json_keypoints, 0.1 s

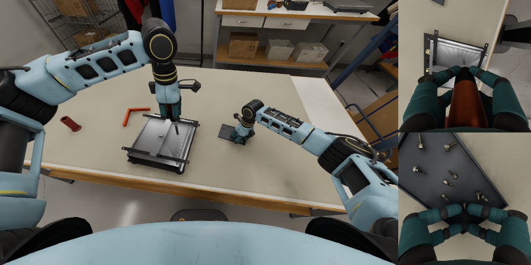R 503 -223 -4, -3 -2 -100, 46 -89 0, 7, tips 18 -12 109, 19 11 109, -19 11 108, -19 -12 109. L 433 90 268, -4 2 -100, -100 0 4, 12, tips 18 15 130, 19 -14 130, -19 -5 130, -19 4 129. Base. Head 0 55. Camera 124 1 607, 57 0 -82, 0 -100 0
{"right": {"points": [507.1, -220.9, 115.7, 497.0, -211.2, -4.3, 509.2, -235.0, -4.2], "thumb": [18.3, -11.6, 108.7], "index": [18.6, 11.4, 108.6], "middle": [-18.6, 10.9, 108.2], "ring": [-18.6, -11.8, 108.9]}, "left": {"points": [437.1, 86.8, 388.0, 416.5, 89.5, 268.8, 448.9, 89.6, 267.6], "thumb": [18.4, 14.8, 129.9], "index": [18.6, -13.8, 129.7], "middle": [-18.6, -4.9, 129.8], "ring": [-18.6, 4.4, 129.3]}, "base": [0.0, 0.0, 0.000], "head": [-0.001, 0.961]}

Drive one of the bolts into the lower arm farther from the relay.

{"right": {"points": [508.1, -221.7, 106.4, 496.3, -209.9, -13.5, 510.7, -237.9, -13.5], "thumb": [18.4, -13.0, 111.2], "index": [18.6, 12.9, 111.1], "middle": [-18.6, 14.9, 112.7], "ring": [-18.6, -10.9, 109.0]}, "left": {"points": [437.9, 86.4, 388.8, 423.3, 89.1, 269.3, 443.5, 89.2, 268.5], "thumb": [16.5, -12.5, 114.8], "index": [29.6, 27.1, 95.7], "middle": [-18.6, 33.9, 95.3], "ring": [-18.6, -33.3, 95.9]}, "base": [0.0, -0.1, 0.000]}
